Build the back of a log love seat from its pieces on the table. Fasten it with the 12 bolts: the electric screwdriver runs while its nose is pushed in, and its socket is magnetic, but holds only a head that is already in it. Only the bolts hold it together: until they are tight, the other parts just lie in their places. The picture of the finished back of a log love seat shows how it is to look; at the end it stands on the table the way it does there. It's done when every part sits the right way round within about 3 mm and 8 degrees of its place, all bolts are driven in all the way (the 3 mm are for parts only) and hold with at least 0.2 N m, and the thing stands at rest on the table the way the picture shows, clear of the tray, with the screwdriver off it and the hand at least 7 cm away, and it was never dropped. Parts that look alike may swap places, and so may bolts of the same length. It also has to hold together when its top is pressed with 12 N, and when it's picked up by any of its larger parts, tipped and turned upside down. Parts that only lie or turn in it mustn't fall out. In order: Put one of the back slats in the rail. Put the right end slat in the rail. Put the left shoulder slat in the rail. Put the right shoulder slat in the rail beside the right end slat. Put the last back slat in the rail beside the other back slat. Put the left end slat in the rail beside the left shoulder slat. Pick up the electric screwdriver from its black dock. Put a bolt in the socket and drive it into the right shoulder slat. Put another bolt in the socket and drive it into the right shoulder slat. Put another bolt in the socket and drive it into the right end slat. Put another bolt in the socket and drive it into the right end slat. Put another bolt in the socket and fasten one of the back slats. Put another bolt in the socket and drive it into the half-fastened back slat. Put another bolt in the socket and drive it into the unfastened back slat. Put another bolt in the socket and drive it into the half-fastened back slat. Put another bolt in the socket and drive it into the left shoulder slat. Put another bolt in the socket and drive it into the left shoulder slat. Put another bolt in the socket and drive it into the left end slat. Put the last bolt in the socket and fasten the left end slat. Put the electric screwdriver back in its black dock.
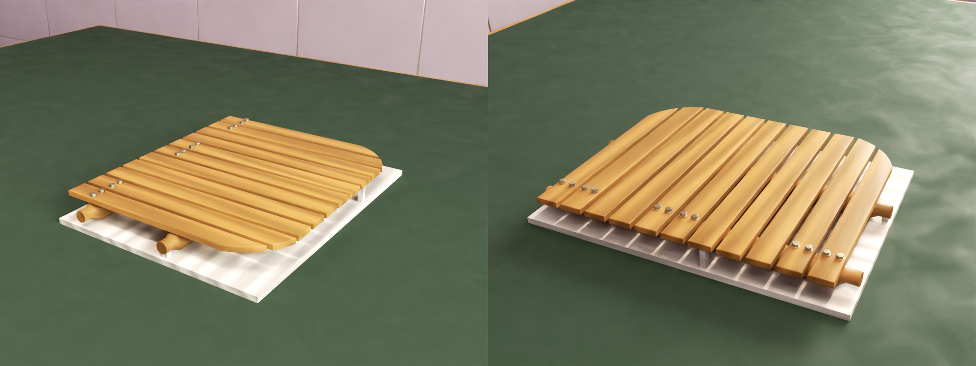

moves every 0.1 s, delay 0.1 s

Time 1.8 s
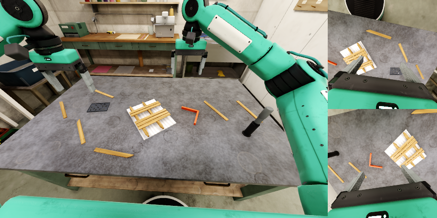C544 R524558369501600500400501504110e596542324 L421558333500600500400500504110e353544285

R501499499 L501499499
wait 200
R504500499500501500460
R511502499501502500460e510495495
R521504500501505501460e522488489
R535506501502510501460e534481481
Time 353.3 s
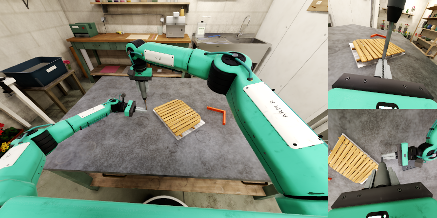C544 R470592381500600501400500504034e547538327 L471632381598520497497500400002e375600301

R501499498500529500500
R501499498500544500500 L500498498
R501498499499551500500 L502498497
R501497499500554500500e493495497 L502498498
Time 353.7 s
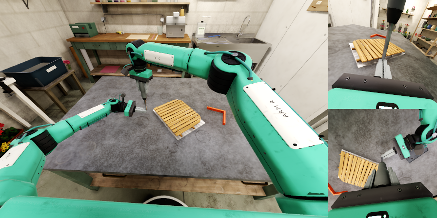C544 R470592381500600500412500548034e547538327 L470632381598520497497500400001e375600301

R500498499501554500500 L502498500
R501498499501554501500 L501498501500501500500
R501498499501554501500 L500498500
R501499499501554501500 L500498498
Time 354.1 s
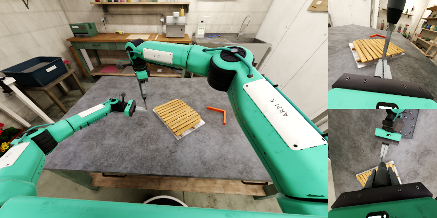C544 R470592381500600501473500596034e546535326 L471631381598520496496500400001e375600302

R501499498500555500500 L500498497
R501499499500534500500
R501499499501495500500
R502499499501477500500
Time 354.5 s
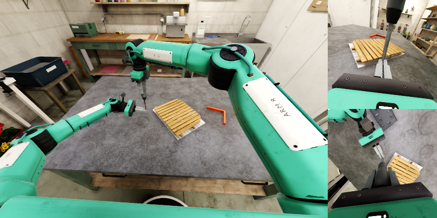C544 R470592381500600499530501595034e546533326 L470631381598520496496500400002e375600302

R502499499501484500500 L502498499
hold
hold
hold
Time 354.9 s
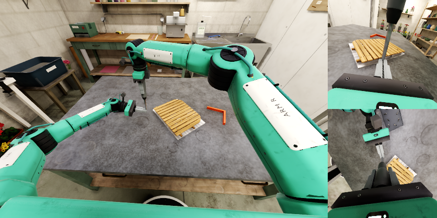C544 R470592381500600500511500599034e546534326 L471631381598520496496500400002e375600302

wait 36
L501499498500500500514
L501499498500500500508
L500499499
hold
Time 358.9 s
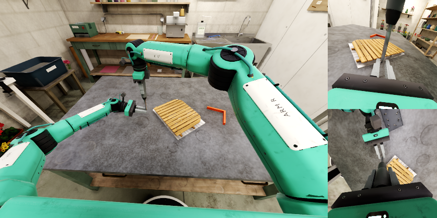C544 R470592381500600500511500599034e546534326 L471631381598520496496500400009e375600302

R502496498 L500499499
R505492498 L494501499
R510488496e506492499 L487503500498499501500
R522489489 L482504505489497506500
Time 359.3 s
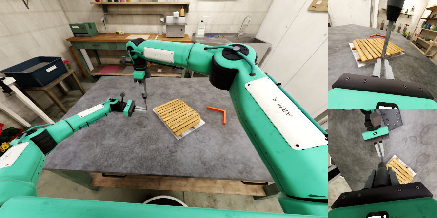C544 R471590381500600500511500599034e547533326 L468631381598520496496499400009e375600301

R534492482 L480505510478494513500
R542497476 L481505515470491518500e500470515
R545502473 L482505516466488520500
R545506471 L483503515466484521500
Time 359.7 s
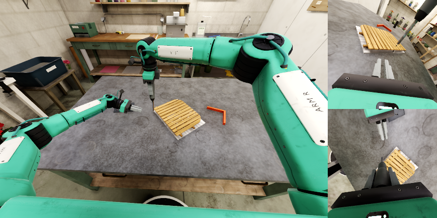C544 R485589373500600501511499599034e563527325 L460634386593537496509466407009e373592304

R545507471 L485503513466481522500
R544507471e547496490 L486503513467479522500
R545508471 L488503514468476522500
R545509472 L489503514470474522500
